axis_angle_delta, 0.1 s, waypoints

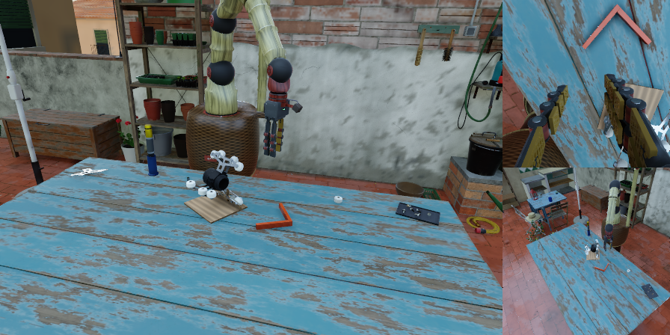R 431 342 241, 0 -2 -100, 94 -35 1, 50. Base. Camera 1550 519 664, -89 -21 -41, -24 97 2

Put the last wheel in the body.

position: -1.8 4.7 -1.8; rotation: 0.64 0.14 0.76 0.9
base: 0.0 0.0 0.0
